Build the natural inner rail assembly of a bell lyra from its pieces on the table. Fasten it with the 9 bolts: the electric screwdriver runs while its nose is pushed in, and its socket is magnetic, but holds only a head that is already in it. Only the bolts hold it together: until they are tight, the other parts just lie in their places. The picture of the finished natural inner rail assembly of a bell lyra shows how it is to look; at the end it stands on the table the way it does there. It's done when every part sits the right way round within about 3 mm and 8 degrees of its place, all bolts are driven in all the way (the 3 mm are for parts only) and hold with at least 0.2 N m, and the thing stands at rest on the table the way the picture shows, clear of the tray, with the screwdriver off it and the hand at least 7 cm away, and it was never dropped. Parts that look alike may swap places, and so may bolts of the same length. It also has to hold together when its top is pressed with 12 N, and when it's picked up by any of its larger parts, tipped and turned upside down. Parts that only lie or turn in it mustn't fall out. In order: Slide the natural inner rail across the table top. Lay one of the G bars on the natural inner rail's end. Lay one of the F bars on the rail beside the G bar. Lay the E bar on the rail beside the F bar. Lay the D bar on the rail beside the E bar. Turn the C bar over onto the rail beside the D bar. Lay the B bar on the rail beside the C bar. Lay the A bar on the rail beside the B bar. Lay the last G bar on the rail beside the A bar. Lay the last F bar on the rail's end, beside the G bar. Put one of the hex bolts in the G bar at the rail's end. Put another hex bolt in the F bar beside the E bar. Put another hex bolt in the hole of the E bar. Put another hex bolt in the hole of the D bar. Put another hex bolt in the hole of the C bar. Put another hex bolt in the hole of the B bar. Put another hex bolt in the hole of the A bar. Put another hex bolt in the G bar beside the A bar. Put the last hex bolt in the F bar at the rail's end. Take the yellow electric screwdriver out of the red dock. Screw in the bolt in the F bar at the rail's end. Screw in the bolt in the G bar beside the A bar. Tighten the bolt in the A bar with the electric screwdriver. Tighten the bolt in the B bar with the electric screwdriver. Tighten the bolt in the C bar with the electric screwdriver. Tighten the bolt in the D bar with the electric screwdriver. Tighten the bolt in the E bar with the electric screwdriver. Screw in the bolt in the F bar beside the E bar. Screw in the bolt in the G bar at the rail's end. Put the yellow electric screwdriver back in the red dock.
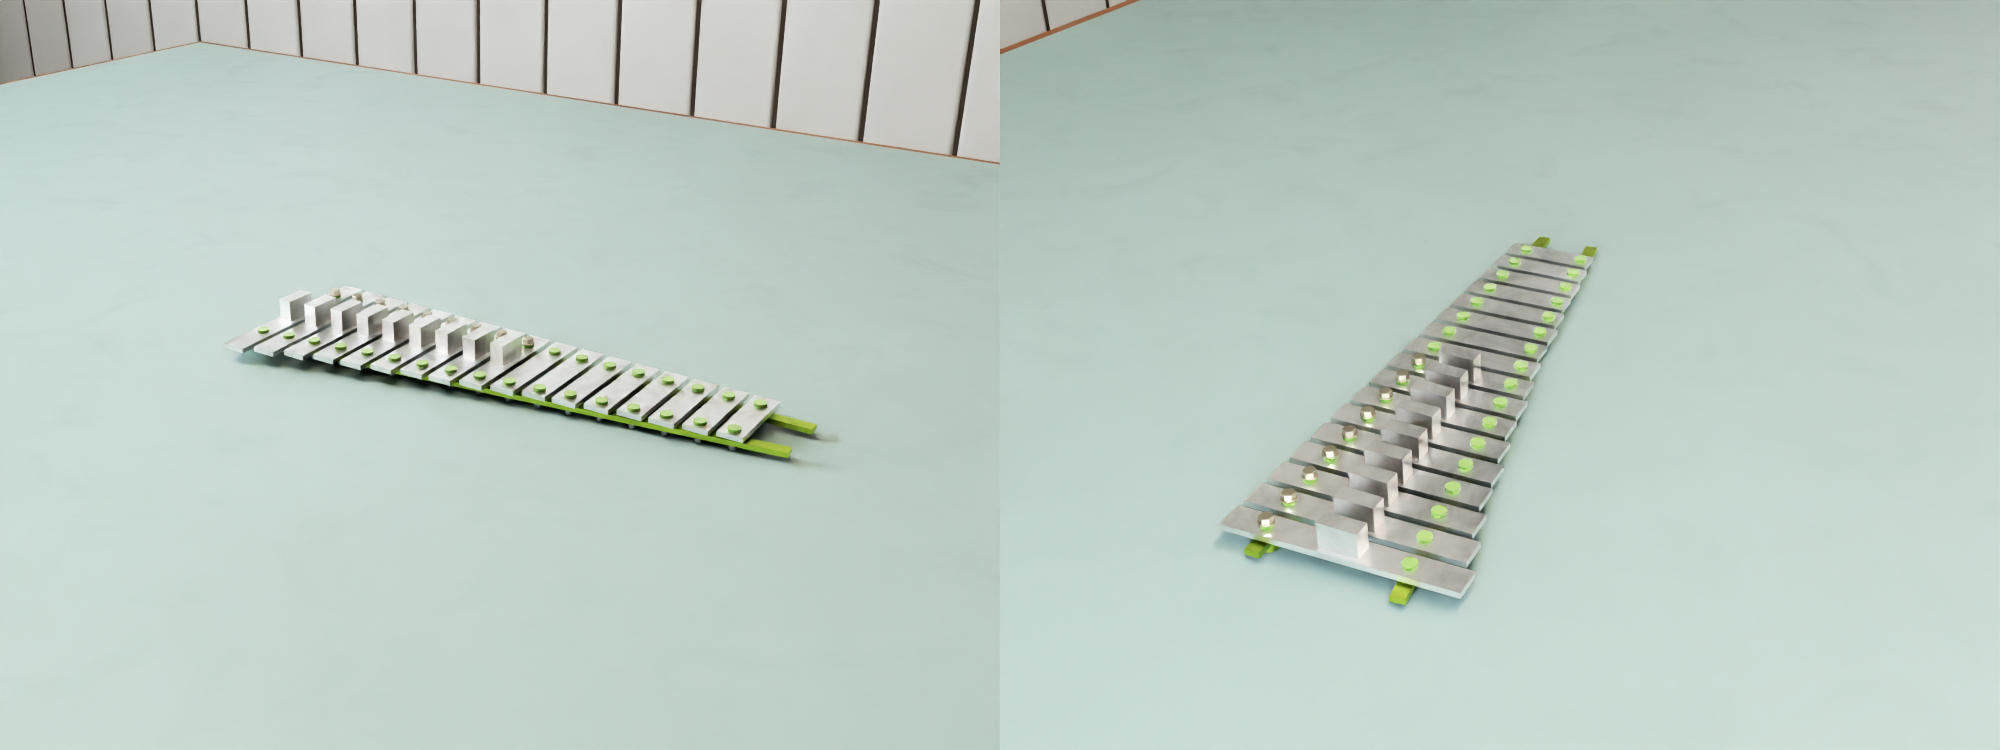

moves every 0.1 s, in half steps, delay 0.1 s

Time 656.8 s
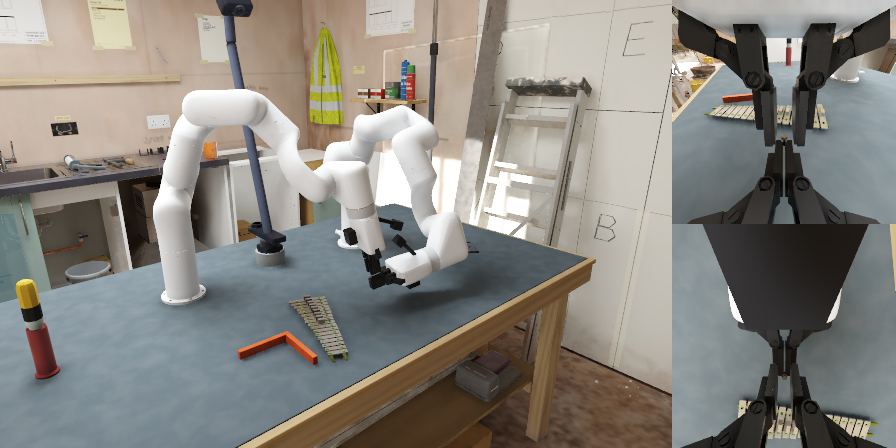C518 R529623533519598509538501407013e427519559 L530634533409518463462500593002e541537602

R501512498
R501508498
R500510500
R499508502
hold
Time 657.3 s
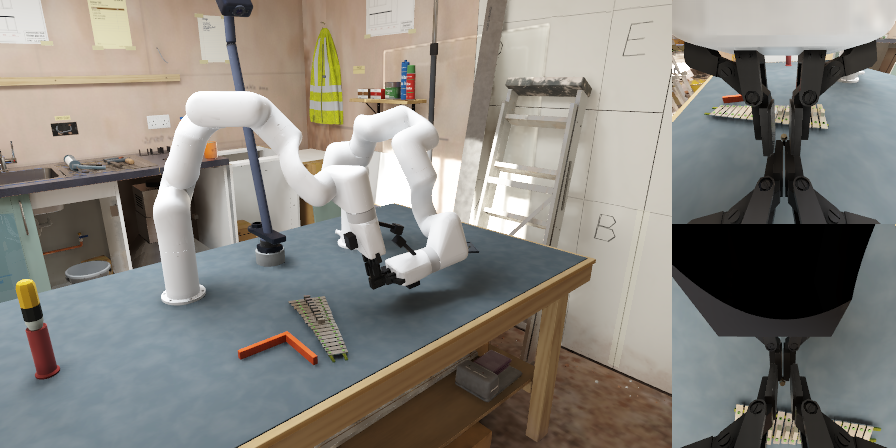C518 R529626533519598509538501408013e428520560 L530634533409518463462500593002e541537602

hold
R500500500500500500487
hold
hold
hold
hold
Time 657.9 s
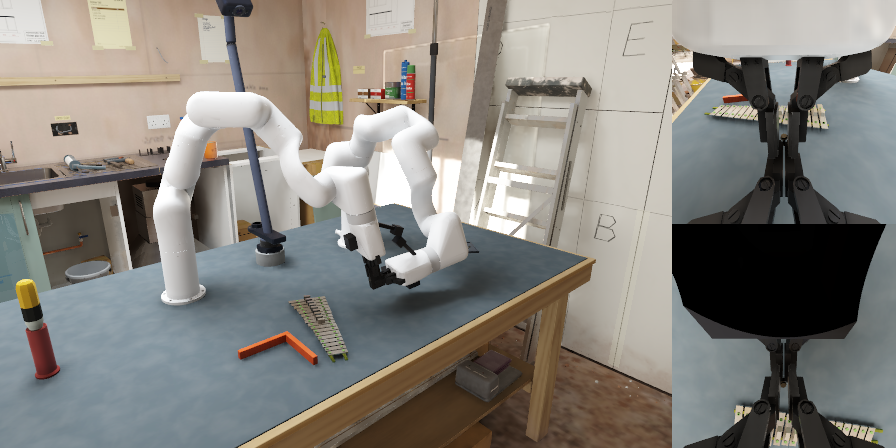C518 R529626533519598509538502408006e428520560 L530634533409519463462500593002e541537602

hold
hold
hold
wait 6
L499500502500500500514
L499500502500500500506
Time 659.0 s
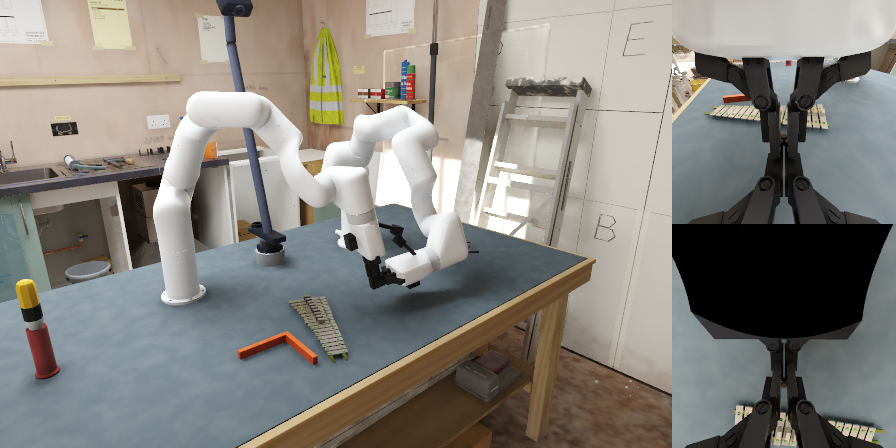C518 R529626533518598509538502408006e428520559 L530634533409518463462500593002e541537602

hold
hold
hold
hold
hold
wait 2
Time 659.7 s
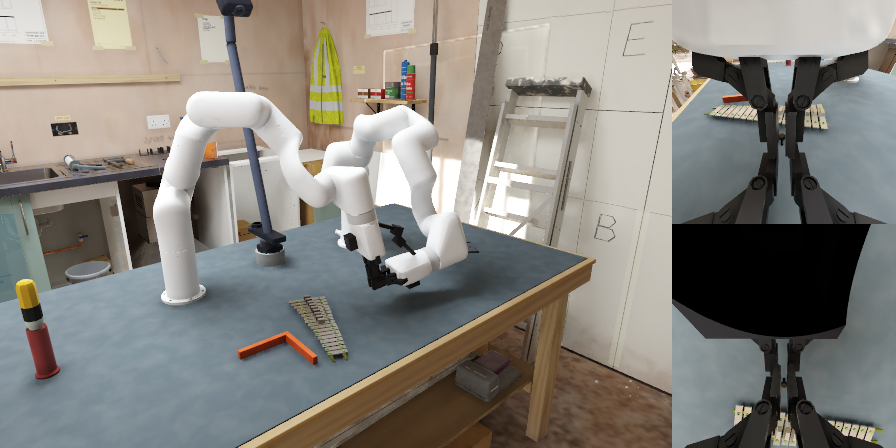C518 R529626533519598509538501407006e428520559 L530634533409518463462500593012e541537602

L506500502
L515500505
L529502513
L539504516
L538504513
L526502509
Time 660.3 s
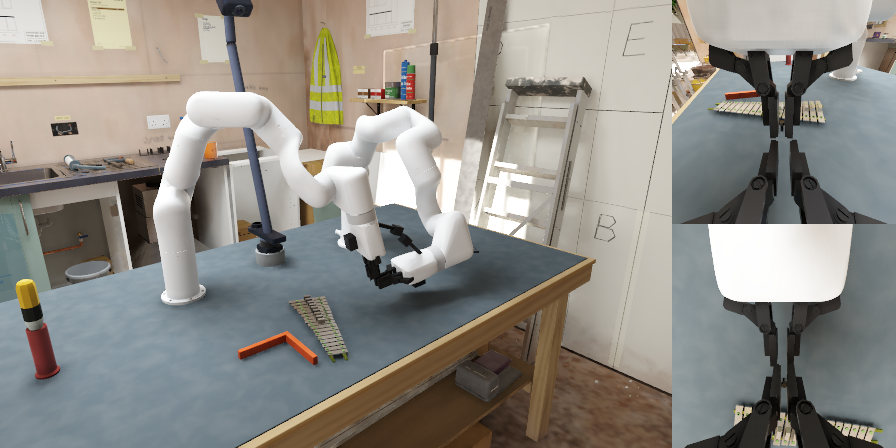C518 R529626533519598509538501407006e428520559 L537634536409519463462500592012e545538602

L514502507
hold
hold
hold
hold
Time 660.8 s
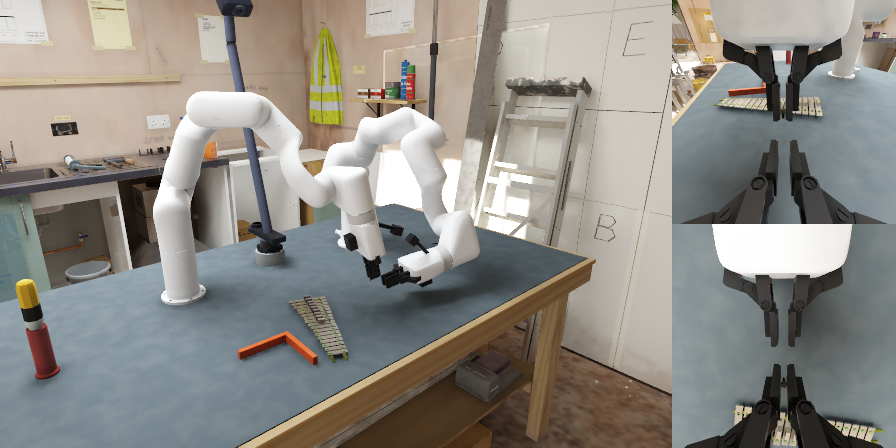C518 R529626533519598509538501407006e428520559 L539634537409518463462500593012e546539602

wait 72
R493502495500498500500 L501496503502500501500
R483506489500494500500 L502490505506498500500
R468512478500488500500 L510486514518496502500
R455516471500484500500 L517486525533492503503
R440520459499480502500 L526492541550488503500
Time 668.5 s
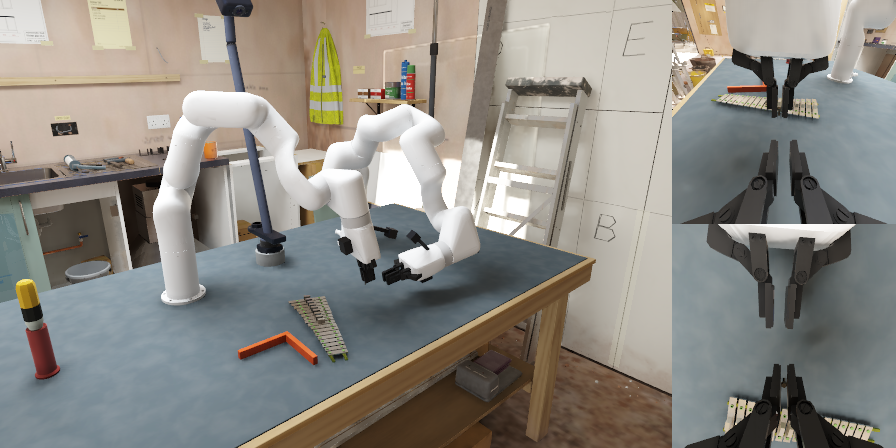C518 R522629529518598510546501411006e426519557 L541632541410523463459486590012e545535605

R433522457499474502500 L530496553564484504500e479468524
R429526455500474500500 L535502563576476506500
R431528456500476500500 L538504567581470506503
R443530465500480500500 L541506570582466504503
R454530473500484500500 L542506572582462504494
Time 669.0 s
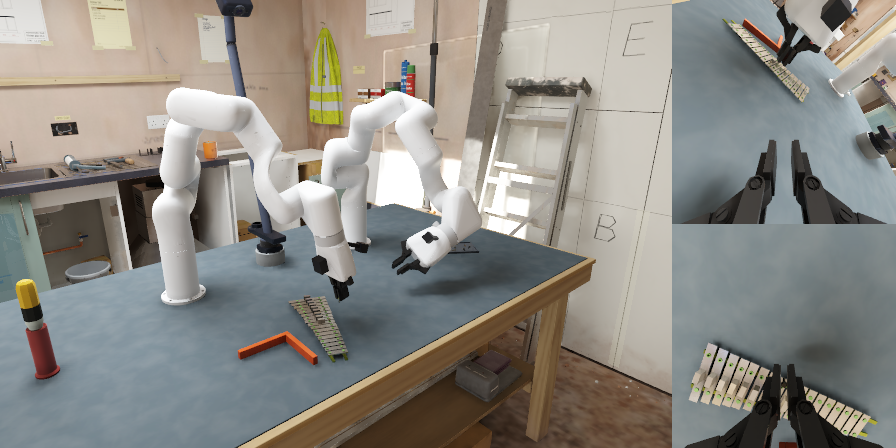C518 R504636517515598514565501424006e421516552 L551632558417544465444432546015e540526614

R473526482500490500500 L543508575582456504500e478472532
R487522489500496500500 L542508572578454502500
R492518497 L542506572576450502500
R496514499 L542506572575446499500
L542508572571442498500
